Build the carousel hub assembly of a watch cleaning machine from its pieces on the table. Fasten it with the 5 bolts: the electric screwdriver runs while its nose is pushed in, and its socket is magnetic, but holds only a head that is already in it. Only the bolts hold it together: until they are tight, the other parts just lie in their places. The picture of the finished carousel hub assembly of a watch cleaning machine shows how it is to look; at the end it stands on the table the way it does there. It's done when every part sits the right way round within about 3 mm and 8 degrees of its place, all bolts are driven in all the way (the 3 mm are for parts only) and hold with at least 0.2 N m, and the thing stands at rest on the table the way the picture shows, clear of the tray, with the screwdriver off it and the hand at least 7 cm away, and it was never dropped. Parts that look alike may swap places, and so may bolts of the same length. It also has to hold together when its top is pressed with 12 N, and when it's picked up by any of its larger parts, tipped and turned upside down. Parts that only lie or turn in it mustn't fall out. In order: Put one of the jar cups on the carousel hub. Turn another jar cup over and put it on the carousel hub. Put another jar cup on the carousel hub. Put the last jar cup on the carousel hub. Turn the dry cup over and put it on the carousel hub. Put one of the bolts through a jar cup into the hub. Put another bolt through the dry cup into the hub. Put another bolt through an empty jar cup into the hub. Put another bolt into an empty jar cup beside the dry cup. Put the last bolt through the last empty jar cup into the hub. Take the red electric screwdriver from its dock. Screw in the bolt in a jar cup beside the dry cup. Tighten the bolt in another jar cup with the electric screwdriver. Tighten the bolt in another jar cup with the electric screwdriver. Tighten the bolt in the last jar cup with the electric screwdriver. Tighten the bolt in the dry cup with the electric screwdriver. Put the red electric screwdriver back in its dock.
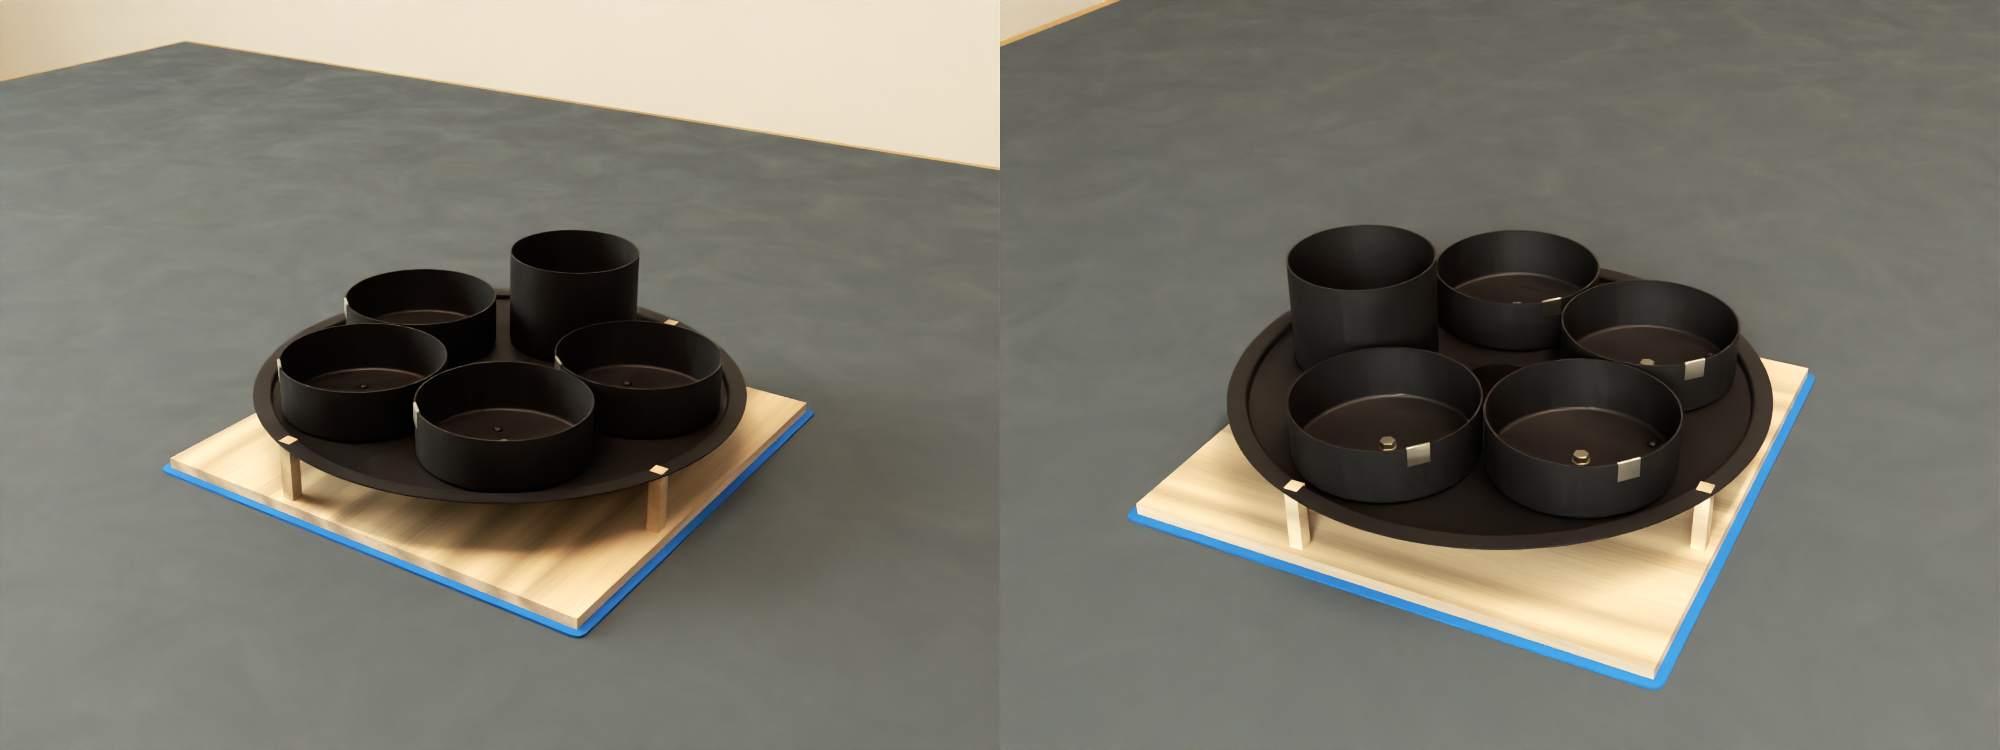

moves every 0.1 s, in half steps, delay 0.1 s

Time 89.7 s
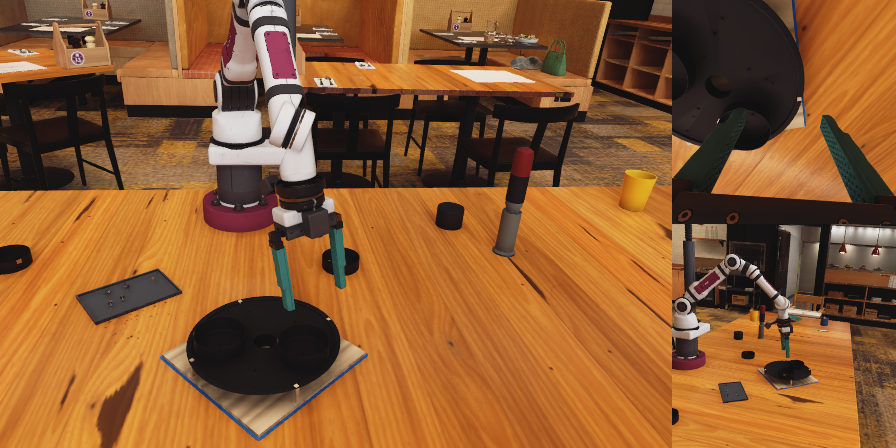C526 R501608413515599492584491553080

R522494615519548505500
R523498612519548505500
R523504612519548505500
R524508614518548507500
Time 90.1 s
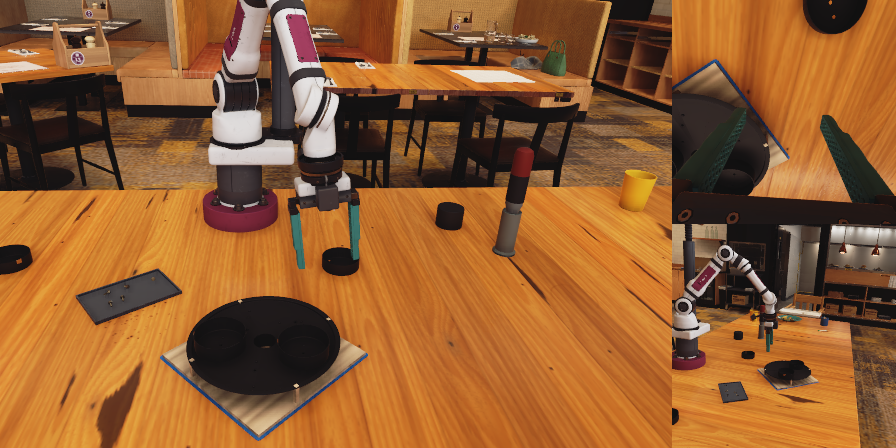C526 R506607437511599500598490520080

R523514610517548508500
R520518605517546508500
R517516593516542506500
R514516577514534507500
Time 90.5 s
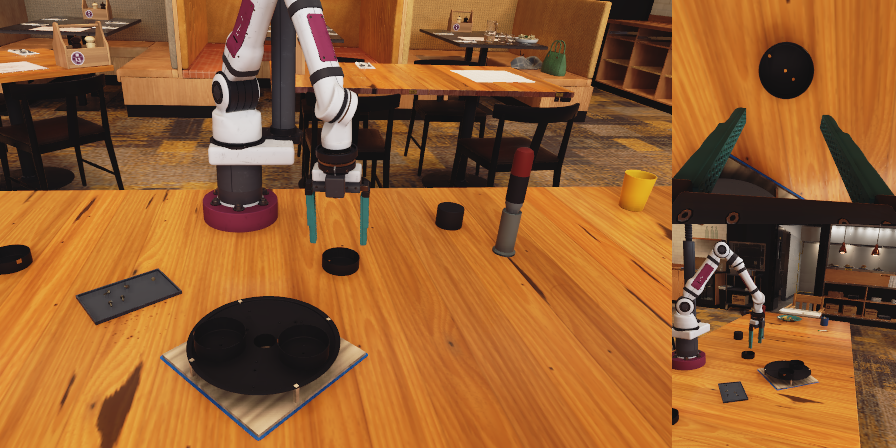C526 R510610459506600507599495485080

R508522547509522505500
R503526521
R501520508
R502508504502502499500
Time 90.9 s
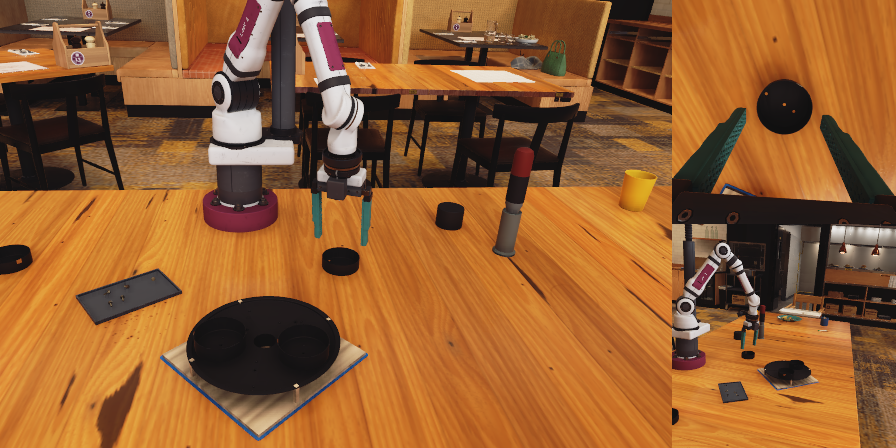C526 R511614467505599511596499471080

hold
hold
hold
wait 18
R500504500
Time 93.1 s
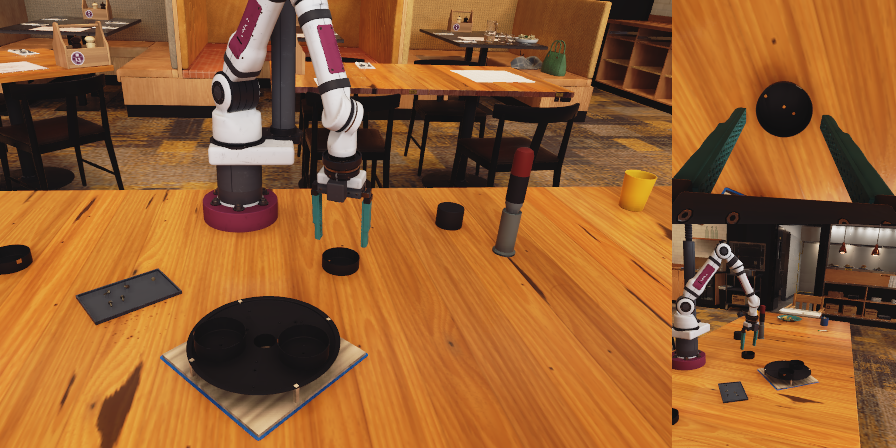C526 R511615468505599512595499470080

R500516500500502500500
R503526501
R502532499500502500500
R502532499
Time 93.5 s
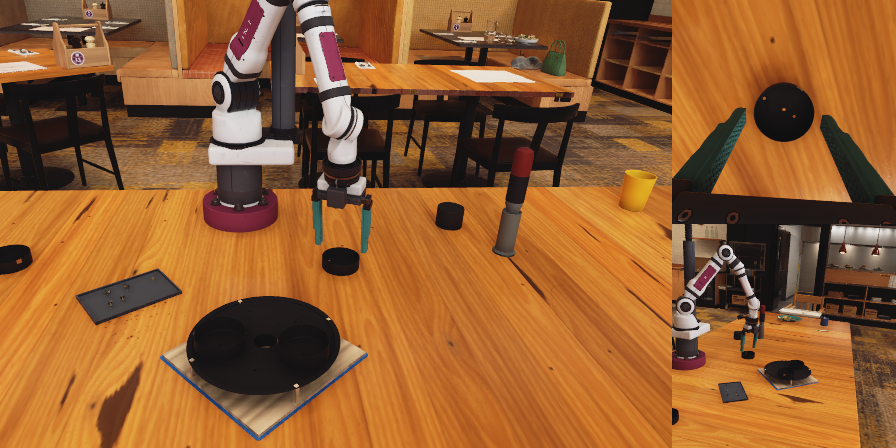C526 R511619468505599512595499469080

R500530500
R500528500
R500522500
R500514500
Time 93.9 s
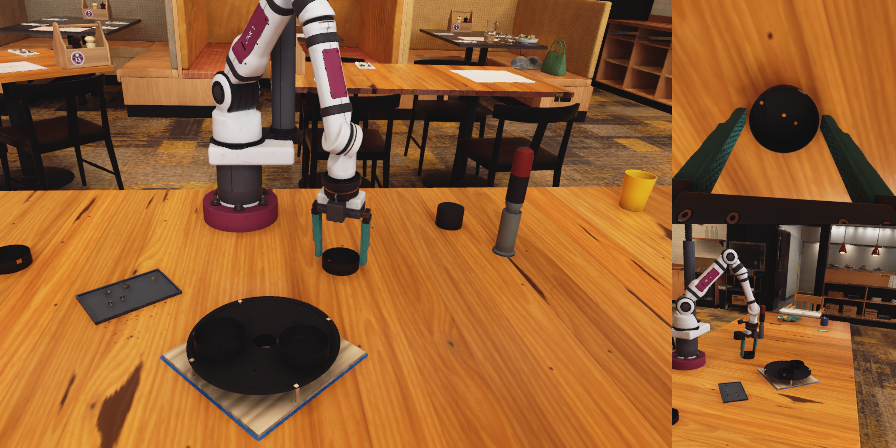C526 R511625468505599512595499469080

hold
hold
R500500500500500500460
R500500500500500500460
R500500500500500500460
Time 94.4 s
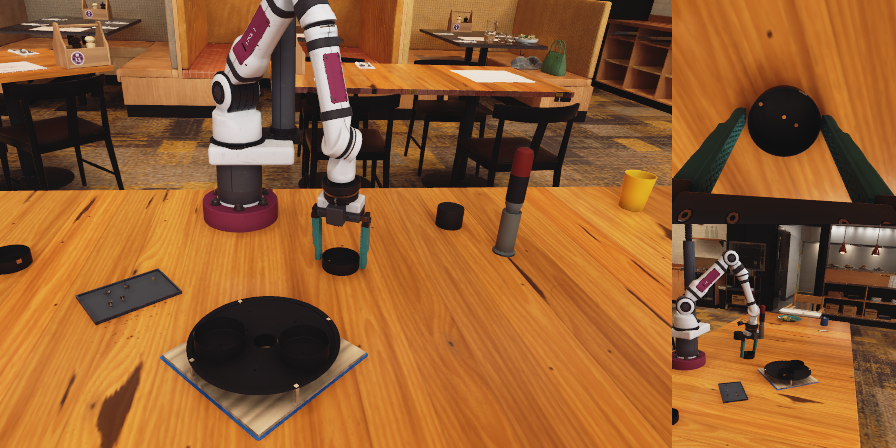C526 R511626468505599512595499469080

R500500500500500500460
R500500500500500500490
R500500500500500500490
R500500500500500500490
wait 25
R499494498
R499478498500498500500
R498466495500490500500
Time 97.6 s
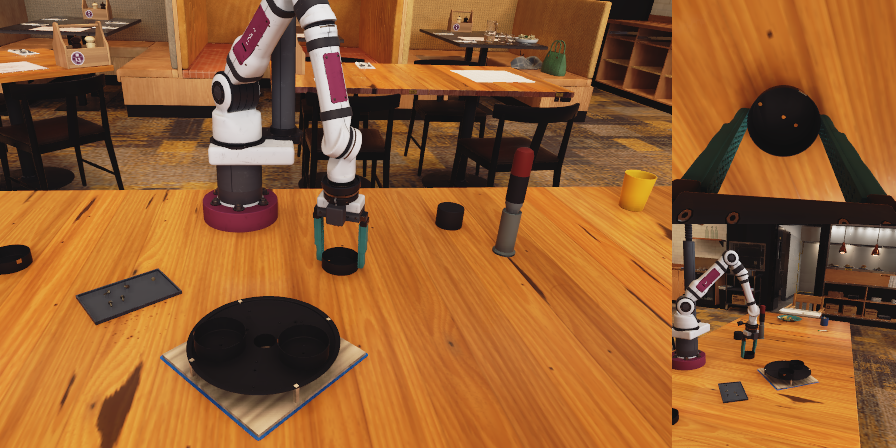C526 R511626468505599512595499469072

R490468487500476500500
R481474476500462500500
R471476465500448500500
R465478456498440501500
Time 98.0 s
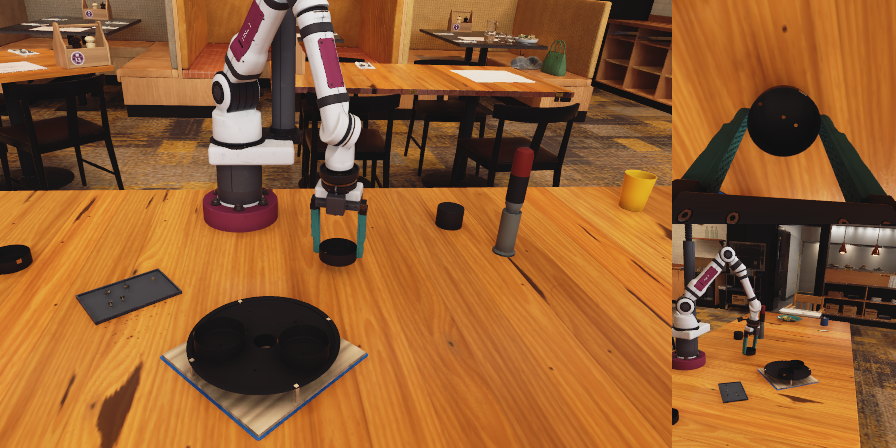C526 R509619465504599512599498485072

R464478453498436501500
R463478451498434501500
R460478450499432503500
R459480448499432503500
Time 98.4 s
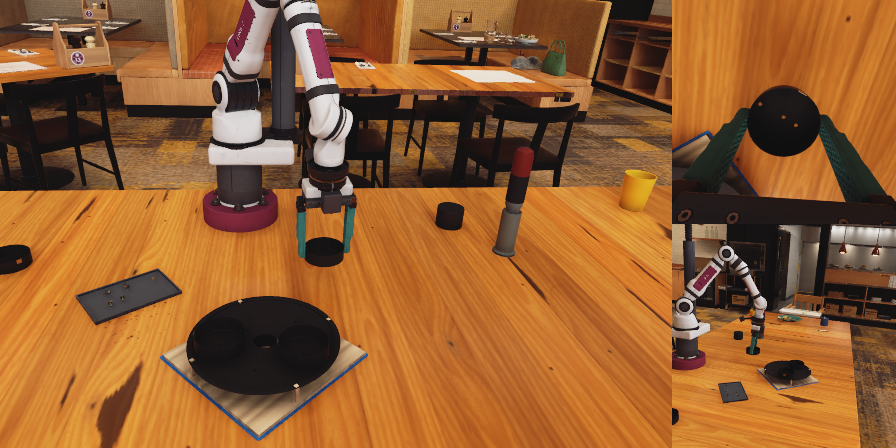C526 R502615455499599512595498531072

R461480445498432501500
R461484445500432500500
R461488447498432501500
R461492447498432501500
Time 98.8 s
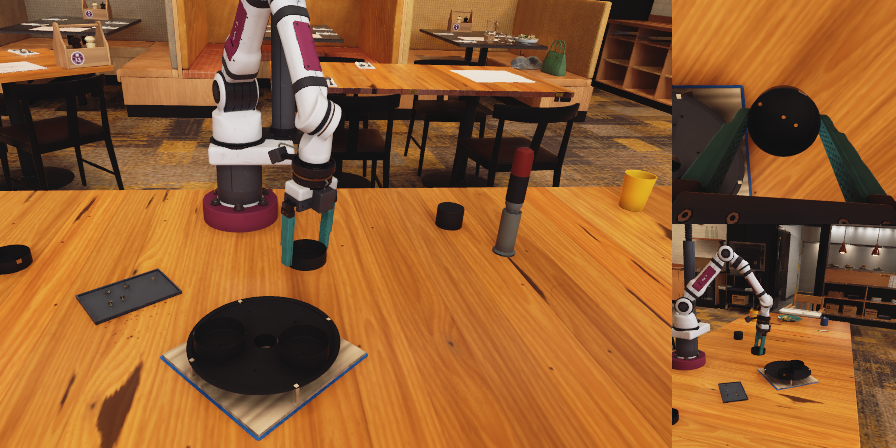C526 R494610444493599510568498573072

R461494445498432501500
R460494443498432501500
R458496444499434503500
R459498446499434503500
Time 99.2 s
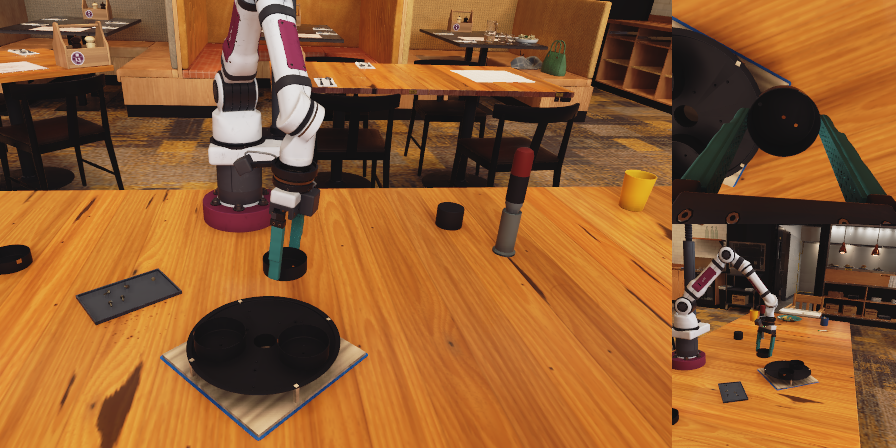C526 R485609432490599505525498597072

R462498444498432501500
R465498446498434501500
R467500449500440500500
R473508459500448500500
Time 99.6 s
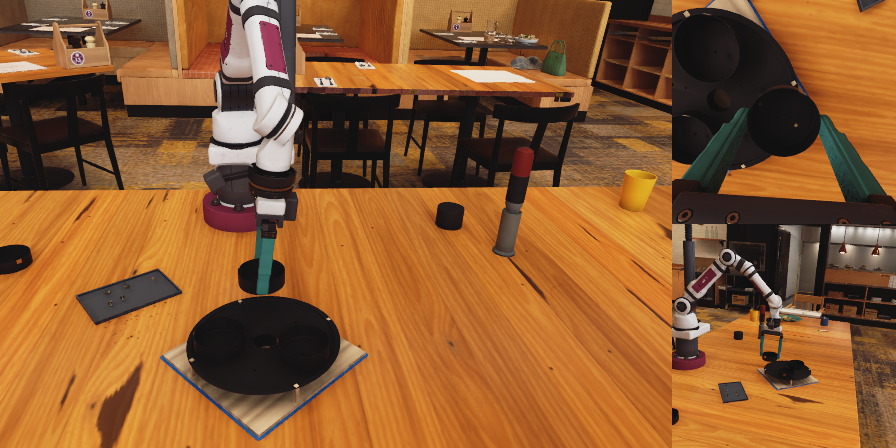C526 R477608421488599499477498597072

R483524477498462501500
R492534492498478501500
R497536499498490501500
R500528500
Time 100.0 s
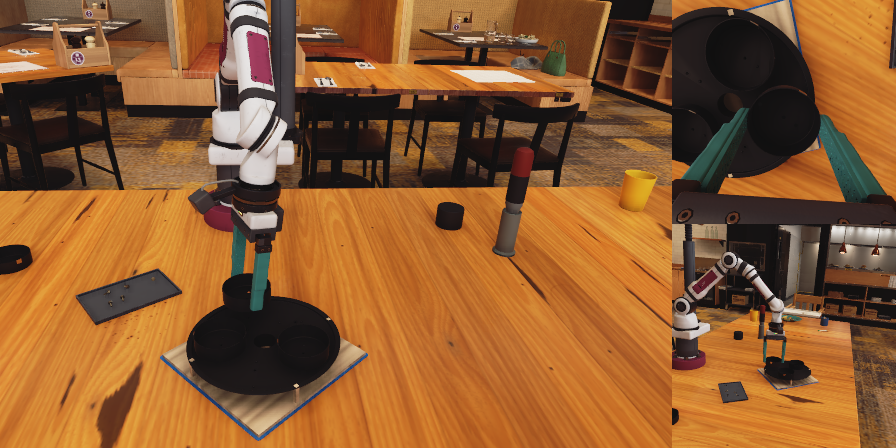C526 R473612415488599495450498587072

R500516500
hold
hold
hold
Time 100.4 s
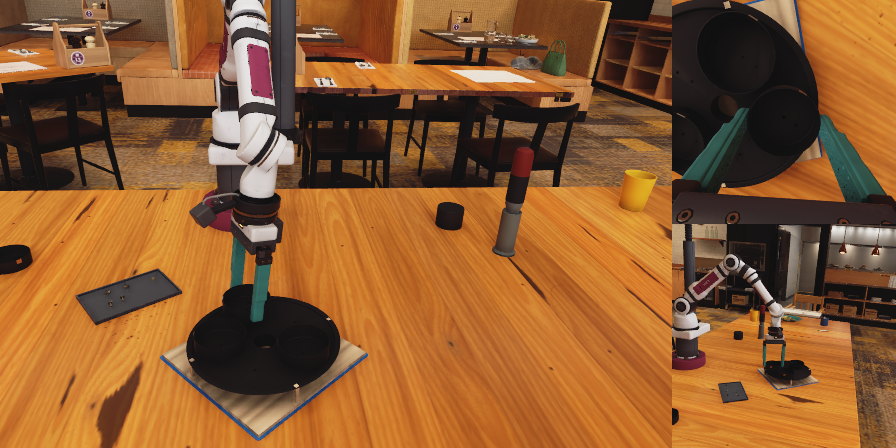C526 R473616415488599494449499586072

hold
R500500500
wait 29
R501502497
R504506494
R505508491
R503508492
R500510496
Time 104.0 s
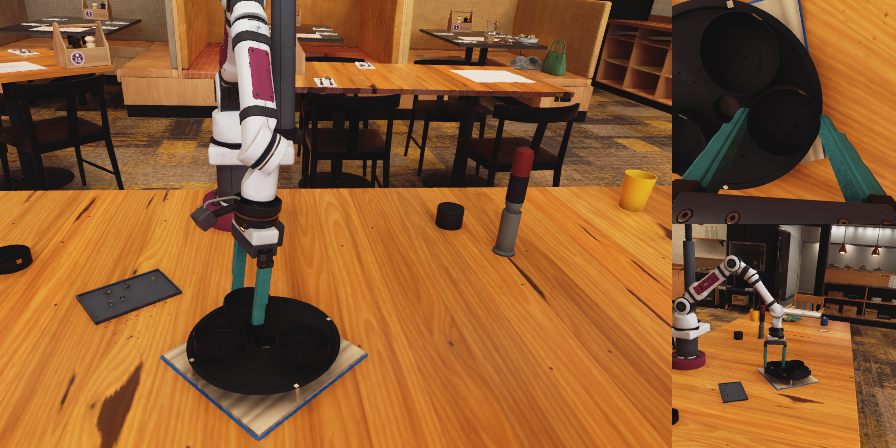C526 R474617414488599495449499586072

R499510498
R500508500
R500506500
R500506500
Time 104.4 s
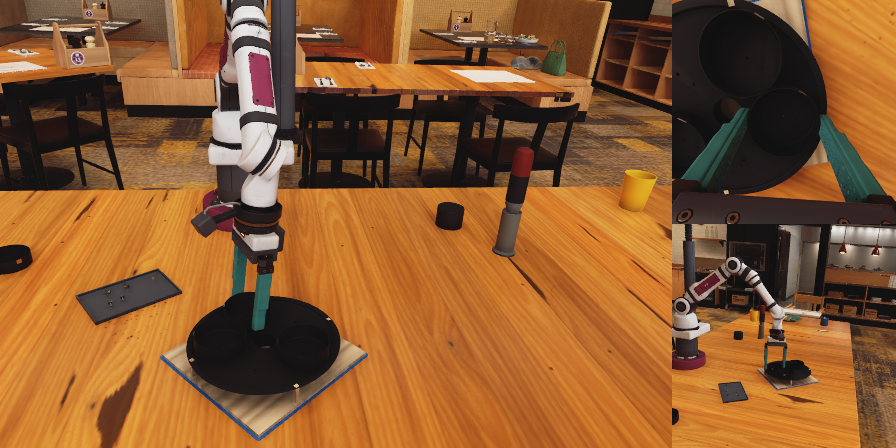C526 R474619413488599495449499586072

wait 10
R500506500500500500514
R500504500
R500502500
R500498500
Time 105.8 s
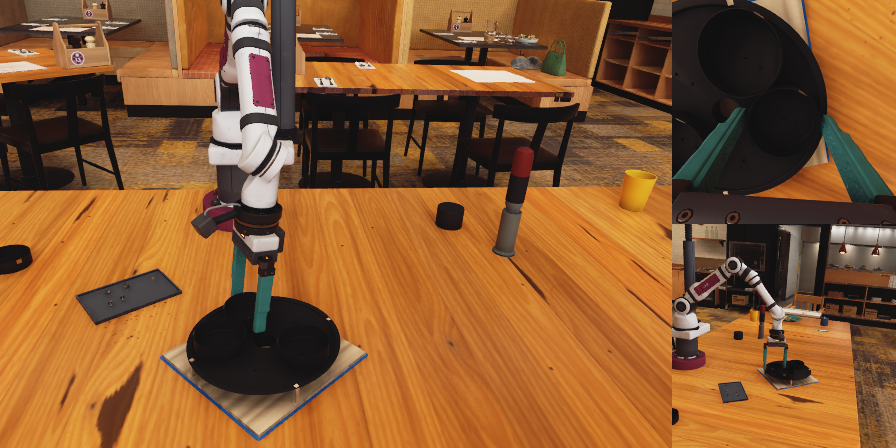C526 R474620413488599495449499586080

hold
R500498500
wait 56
R500498500
R500480500
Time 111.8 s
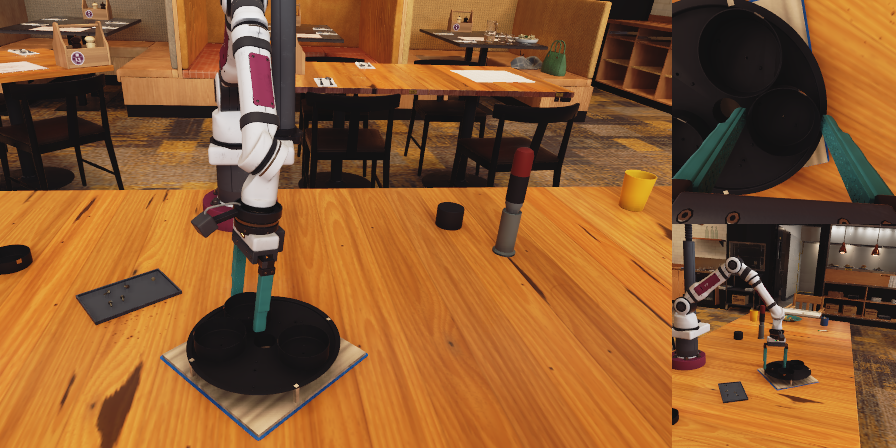C526 R474619413488599495449499586080

R498462501500504500500
R489460505502516499500
R477468508501532497500
R463478514501548497500
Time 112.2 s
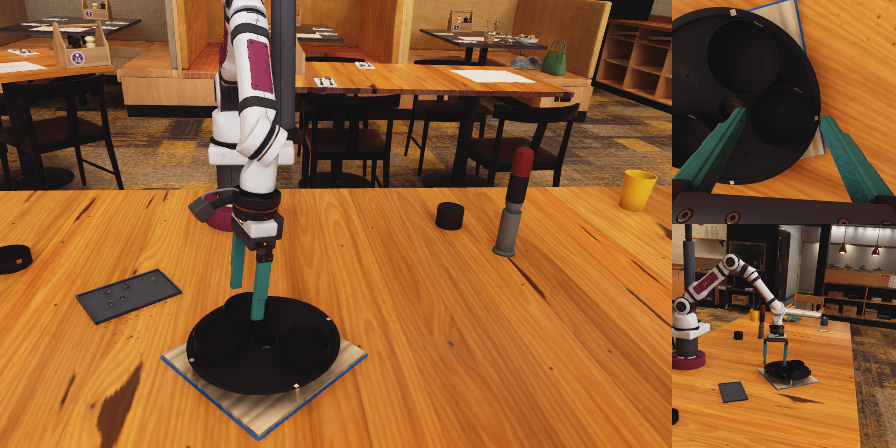C526 R473613414488599495453499588080

R446484522500558500500
R439490525500564500500
R437490526502568499500
R437490526502570499500
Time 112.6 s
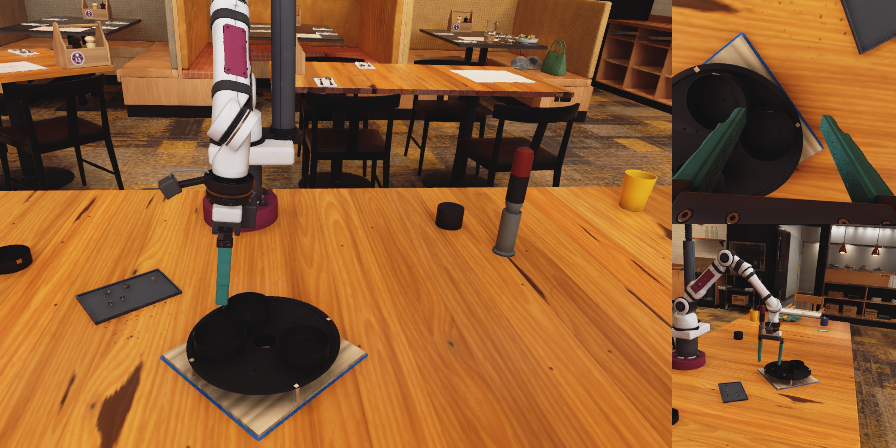C526 R463609417489599499492500600080

R437490526500570500500
R436492524500568500500
R436492524500568500500
R436494524500570500500
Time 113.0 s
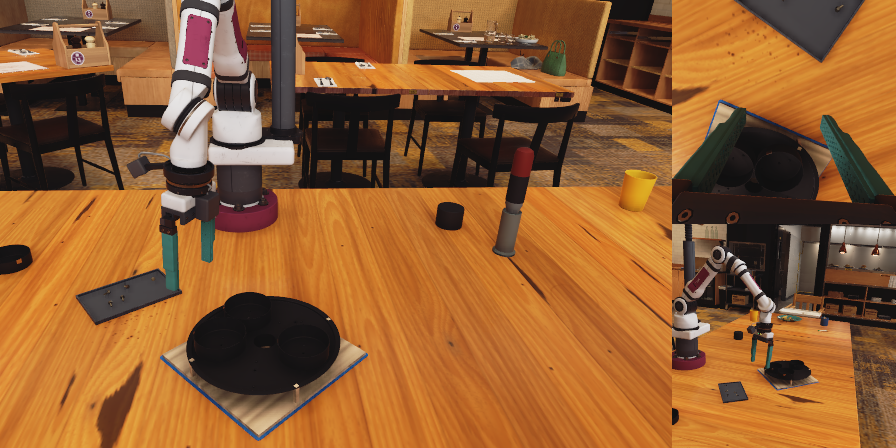C526 R449607422493600504541499591080

R437494526500570500500
R437496526500568500500
R436496524500568500500
R434496525500568500500
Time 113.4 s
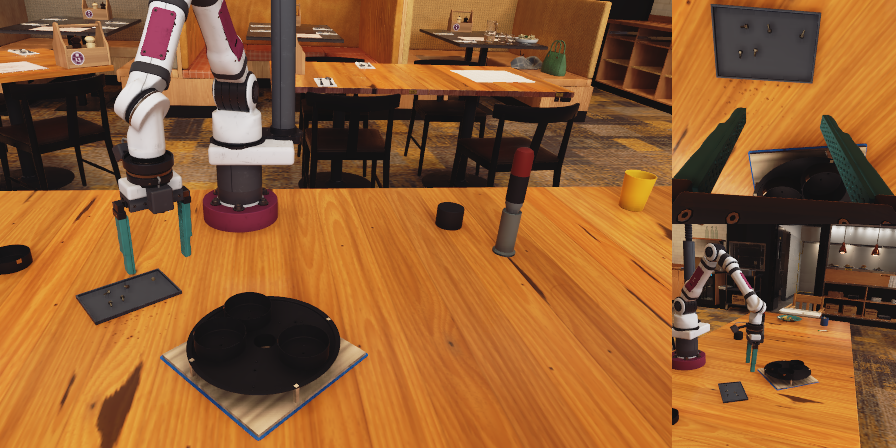C526 R436606427497600507581498559080

R435496526501570502500
R437498526499570503500
R437500526499568503500
R436502524499568503500
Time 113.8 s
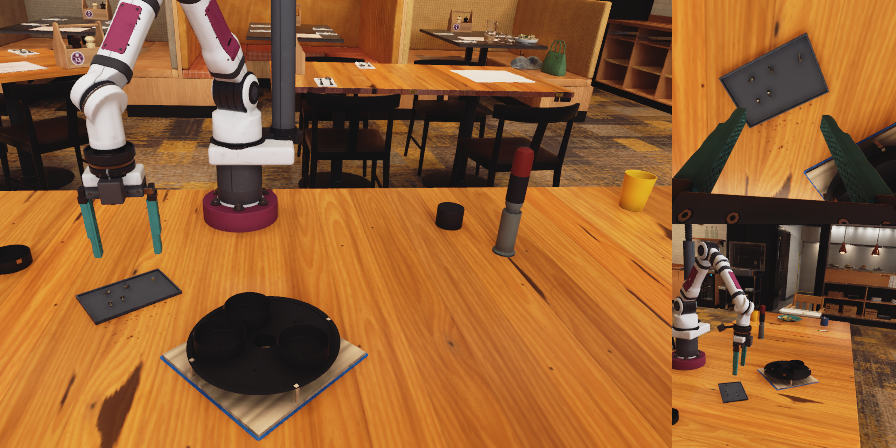C526 R422605432501600506599498512080

R436502524499568503500
R434502523499568503500
R432502524499568503500
R433504525499570503500
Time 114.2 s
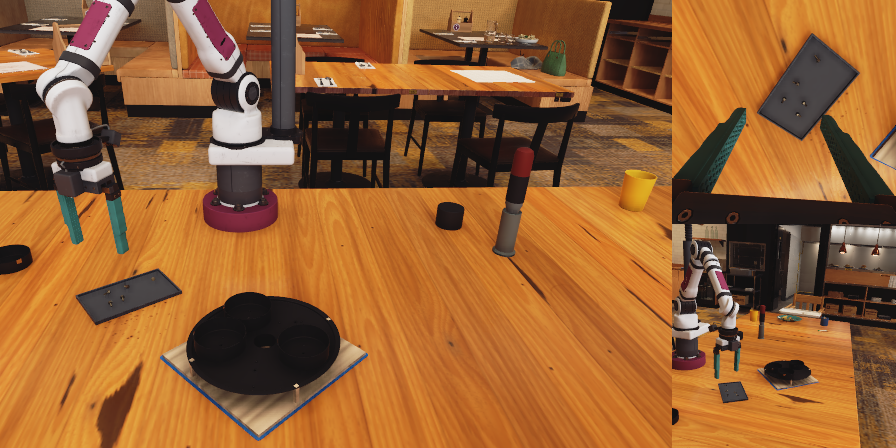C526 R408605437504600504593498462080

R434504525499570503500
R434506525501568502500
R434508525501568502500
R434508525500568504500
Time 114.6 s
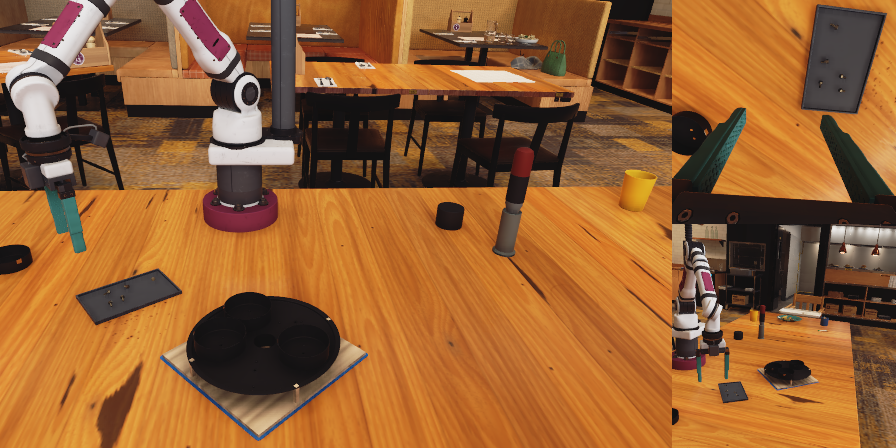C526 R394606442505600501562498422080

R434508525500568504500
R433508525502568504500
R433510527502570504500
R433510527502570504500
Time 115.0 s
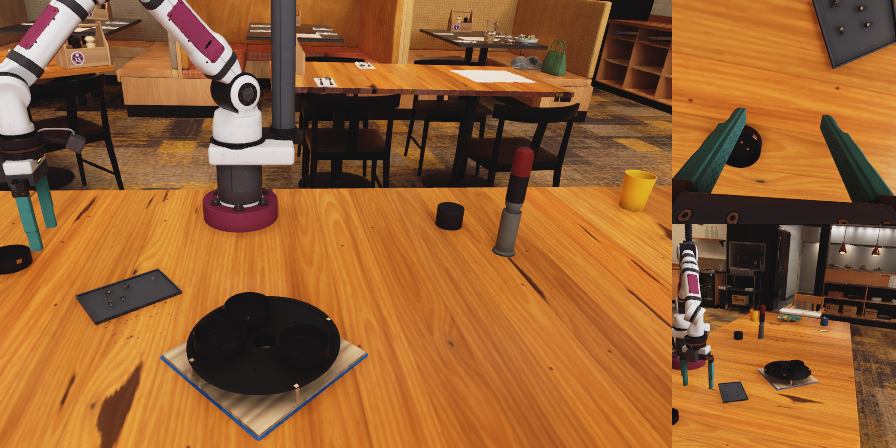C526 R380608448504600499516498401080

R435510526500568504500
R437510526500568504500
R437512526502568504500
R442512523502560504500
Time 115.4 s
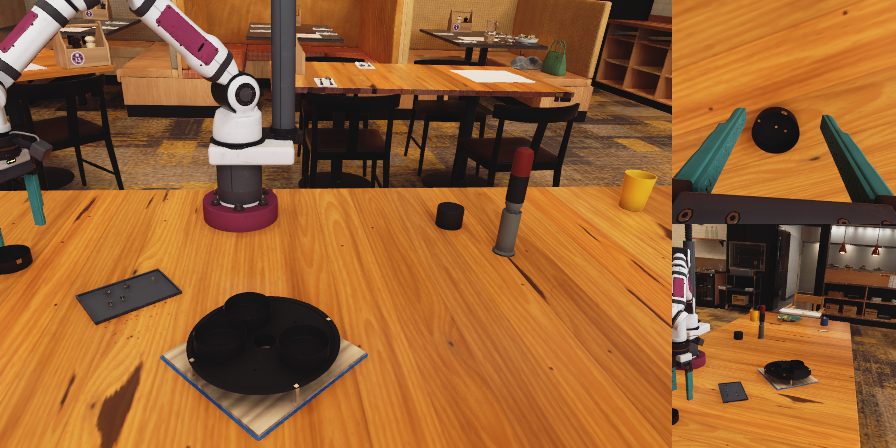C526 R366610453502600497465498406080

R452510519502550504500
R469518514501534502500
R484526507501518502500
R495520502501508502500
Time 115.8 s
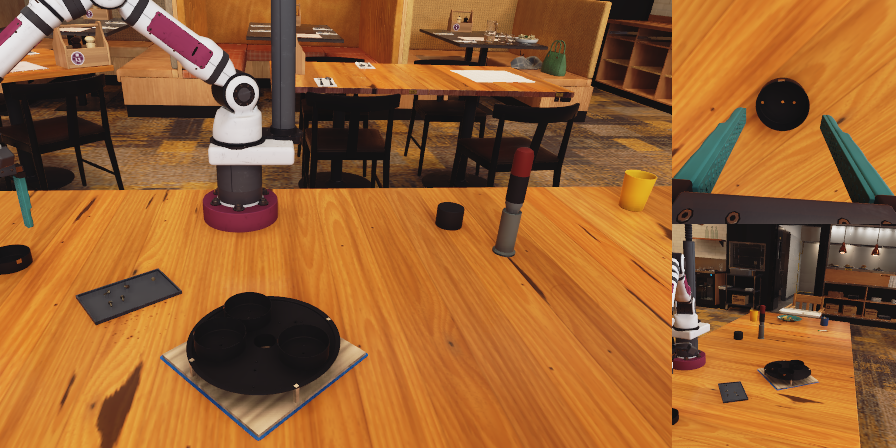C526 R356613457501600498434499425080

hold
R499502498
hold
hold
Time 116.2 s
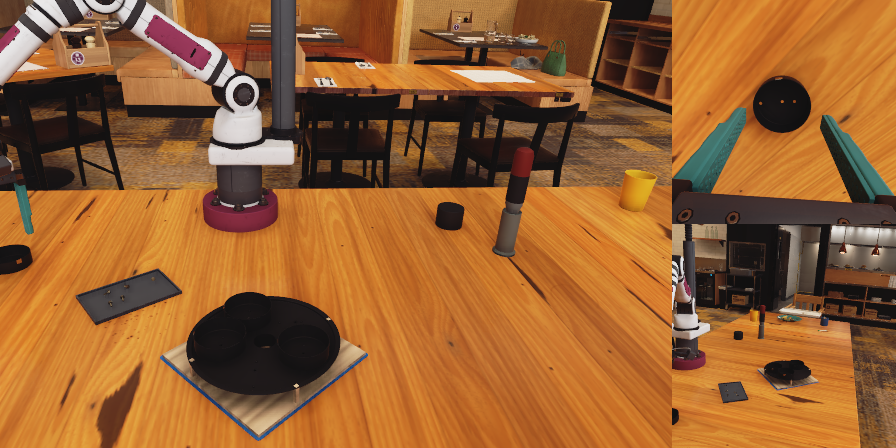C526 R355615457500600498431499428080

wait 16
R501510502500502500500
R503522501
R503530501500502500500
R503534501
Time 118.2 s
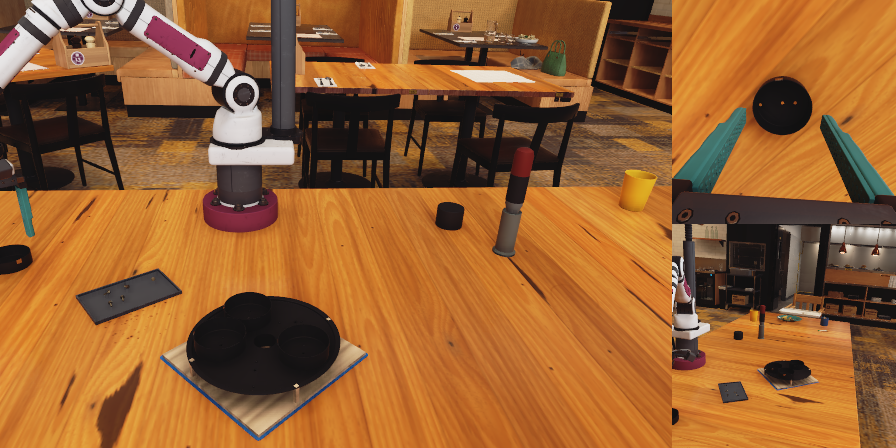C526 R356618458500600498431499428080

R501532502
R501528502
R501522502
R500516500
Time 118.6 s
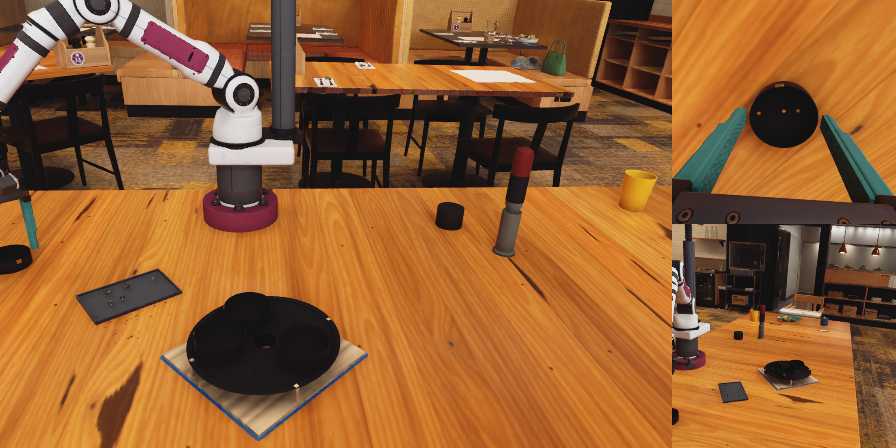C526 R356624458500600499430499429080

R500510500
hold
hold
R500498500500500500460
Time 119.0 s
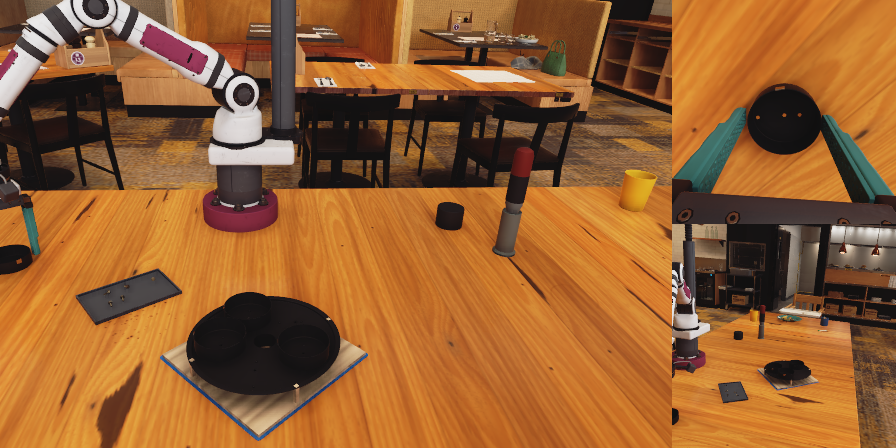C526 R356627458500600498430499428080

R500498500500500500460
R500500500500500500460
R500500500500500500460
R500500500500500500490
R500500500500500500490
R500500500500500500490
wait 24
R500498500
R501482497500498500500
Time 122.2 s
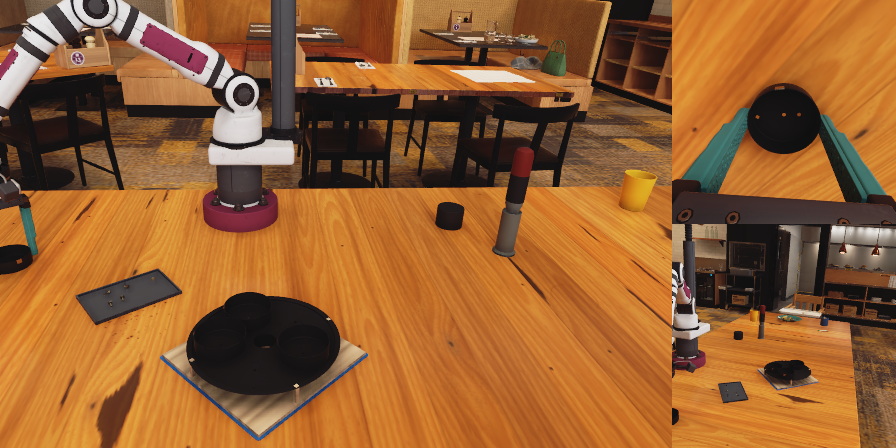C526 R356626458500600498430499428072

R506466493500492500500
R520466485500478500500
R538474477500462500500
R557476466500448500500
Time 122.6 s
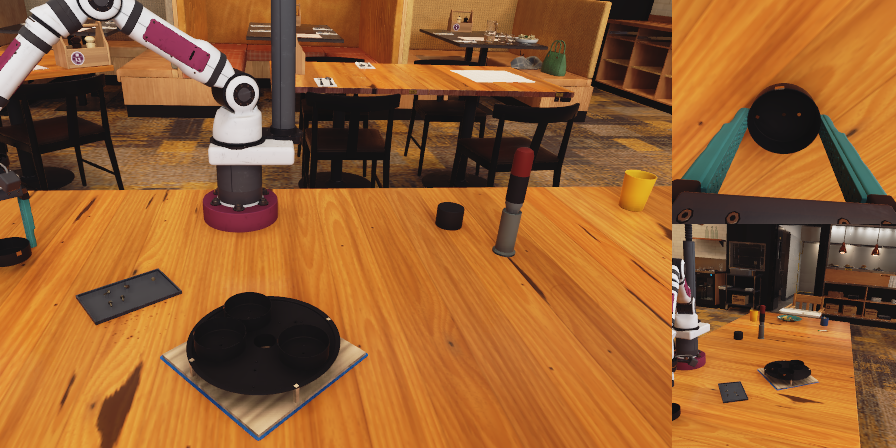C526 R358621456499600498436498423072

R571478458499438498500
R577478453501432497500
R580480454501432497500
R579482452499432498500
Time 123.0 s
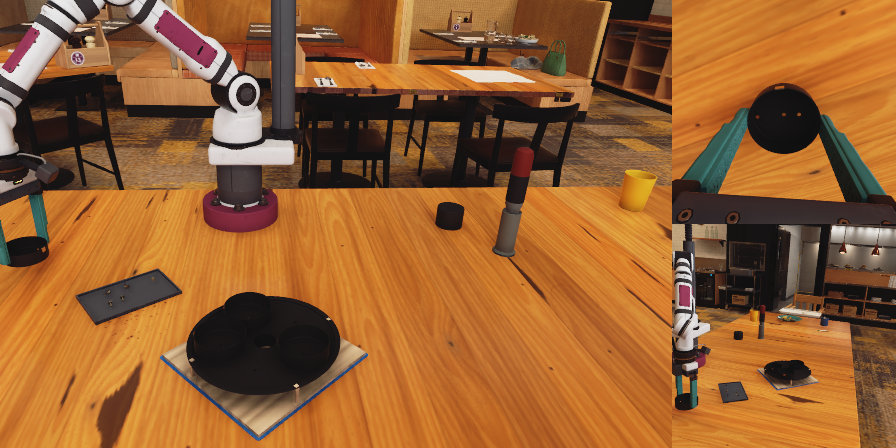C526 R372616448499600498474498403072

R578484448499430498500
R580484447499430498500
R580484449501430497500
R578484450501432497500
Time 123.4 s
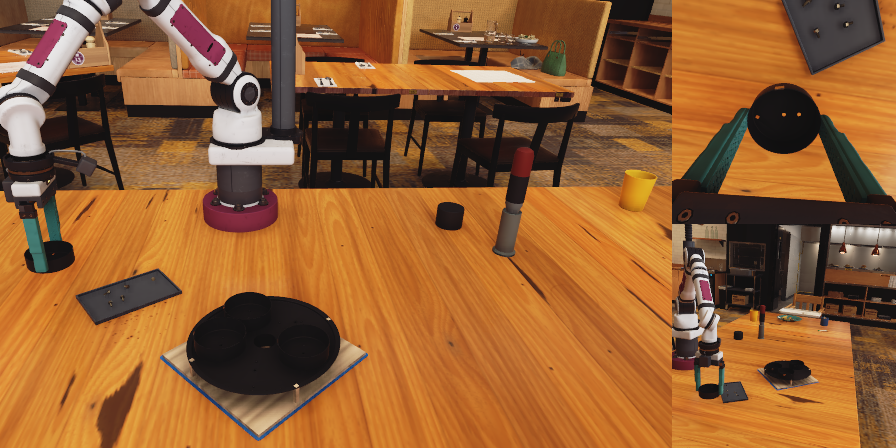C526 R389613438500600499524499403072

R578484448498432496500
R578486450498430496500
R579486452499430498500
R578488450499430498500
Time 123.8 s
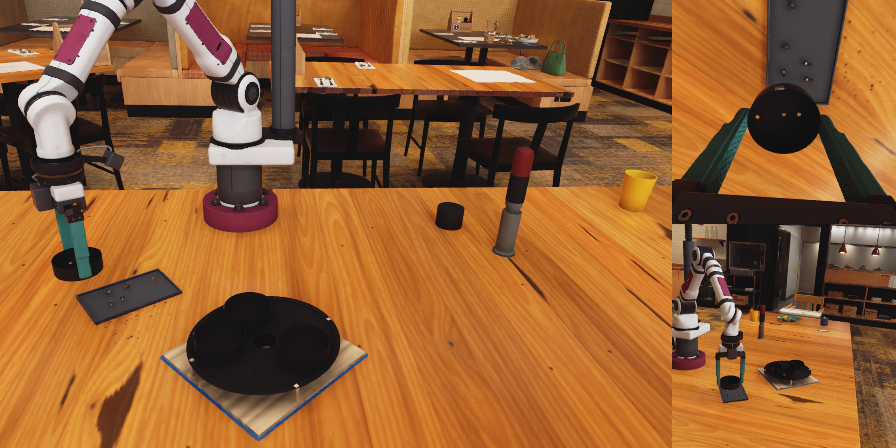C526 R406609428501600499569499427072

R578490448499430498500
R580492447499432498500
R581494447498432496500
R580496447498430496500
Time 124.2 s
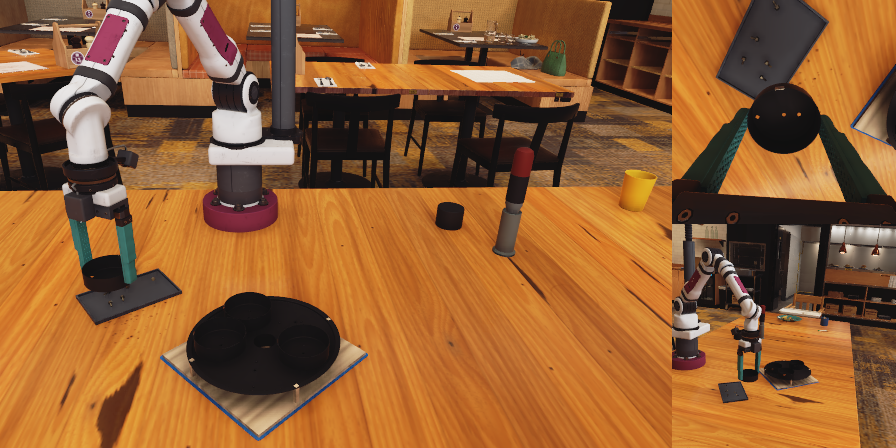C526 R423607418500600500595500470072

R578496450499430498500
R579500452499432498500
R580502449499432498500
R582502448499430498500
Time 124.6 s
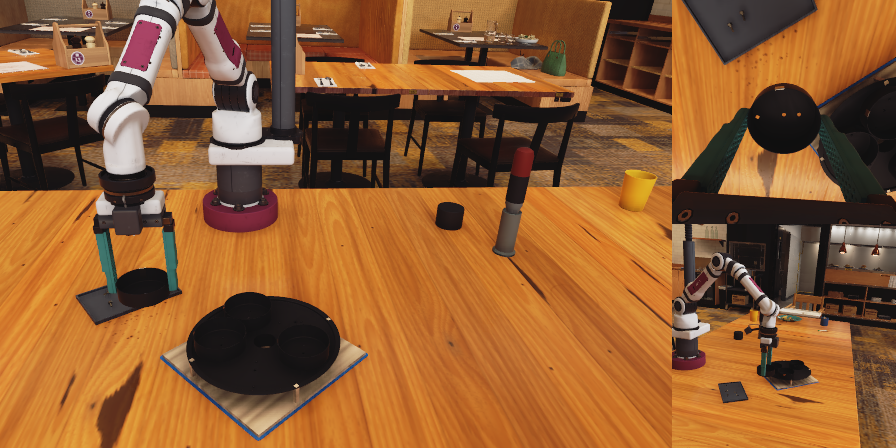C526 R439606407501600501598499520072

R582502448499430498500
R582502448498432496500
R582500448498432496500
R583500450497430499500
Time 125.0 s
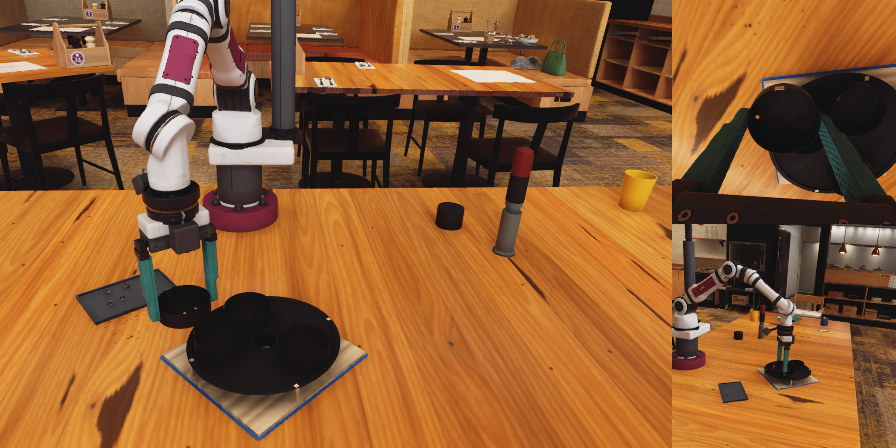C526 R457607397501600502576498566072

R581502451497430499500
R575504452497434499500
R566508456499440498500
R549522467499454498500
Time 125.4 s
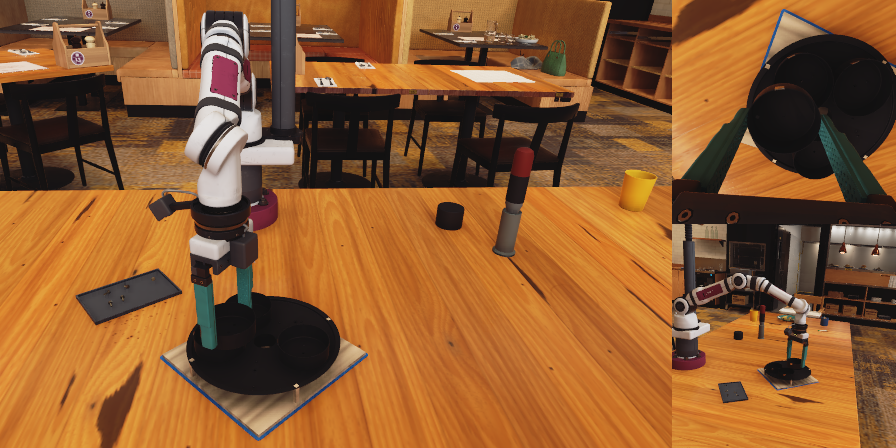C526 R474607387499600502534498594072

R530536478499468498500
R514540487497482499500
R504538494
R499526498
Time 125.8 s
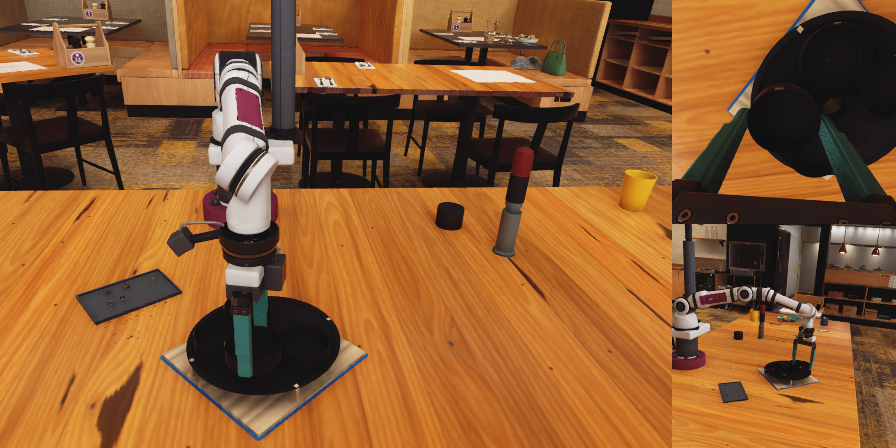C526 R481613382499600502509498600072

hold
R499502498
hold
hold
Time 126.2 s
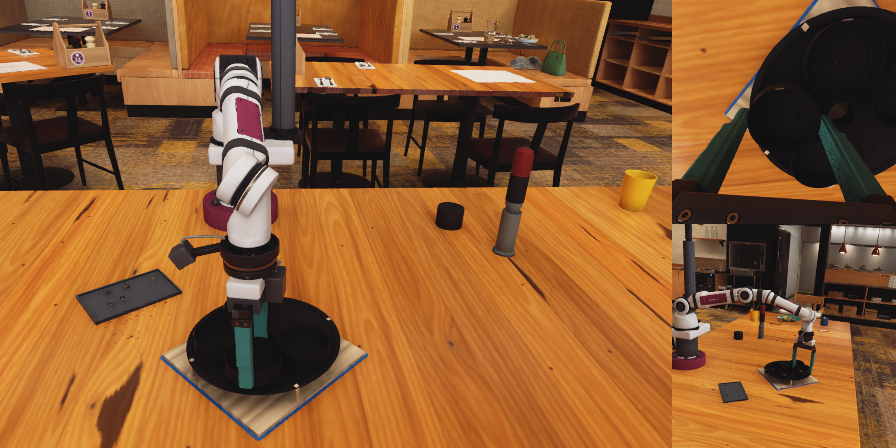C526 R481616382499600501509499600072

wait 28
R501502502
R502504505
R501504508
R501506508
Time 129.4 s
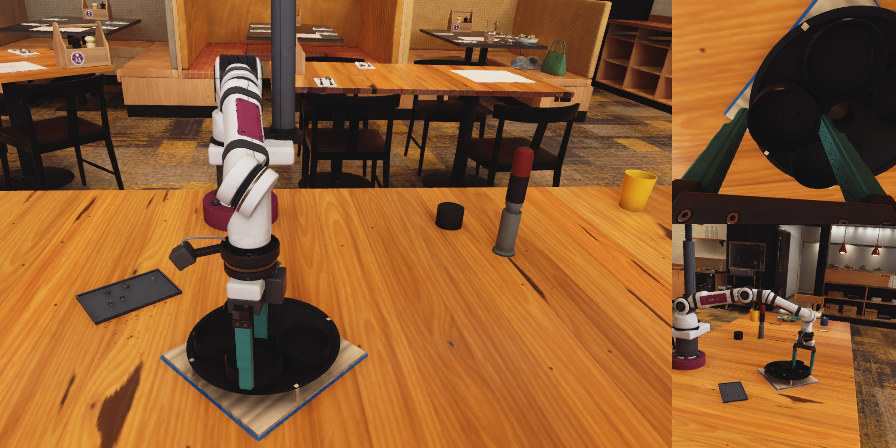C526 R481617383499600501509499600072

R501508506
R500510504
R499510503
R499508503
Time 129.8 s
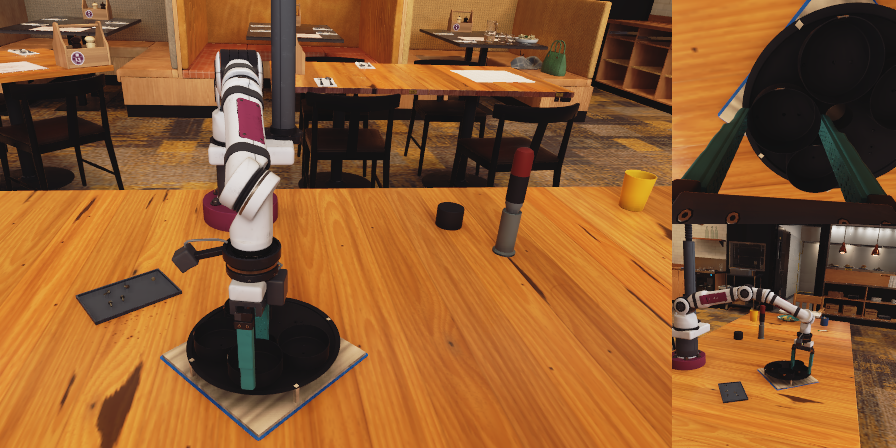C526 R481619384499600501509499600072

R499510503
hold
hold
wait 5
R500508500
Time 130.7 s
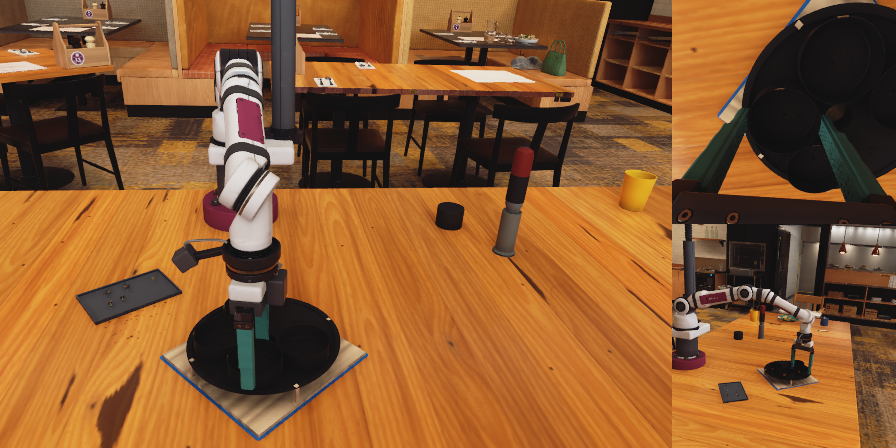C526 R481619384499600501509499600072

hold
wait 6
R500506500499500498514
R500502500
R500502500500500500500
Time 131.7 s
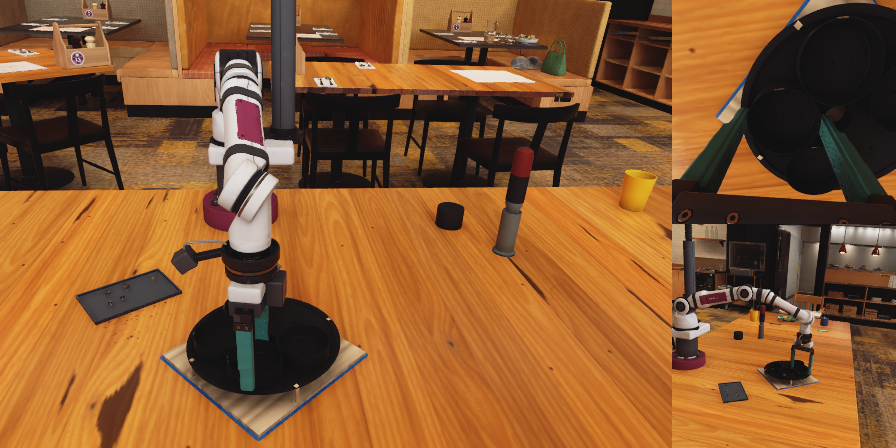C526 R481619384500600501509499600080

hold
hold
R500498500
hold
hold
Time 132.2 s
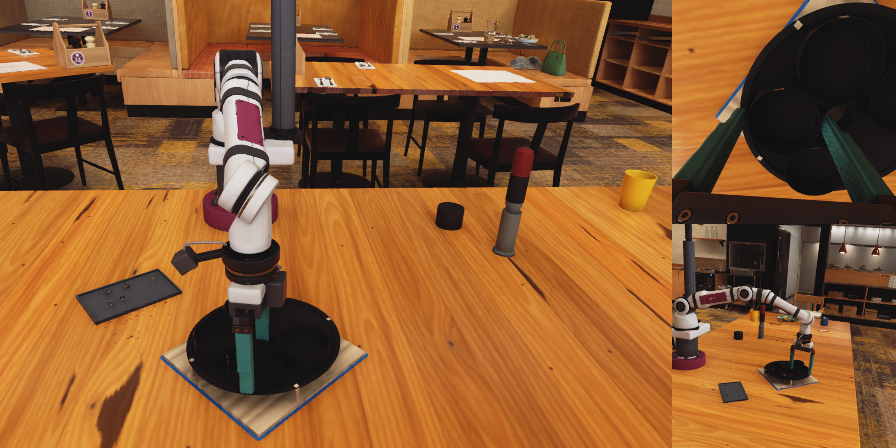C526 R481619384500600501509499600080

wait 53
R500494500
R500474500
R509458509502506499492
R525458533507518495500
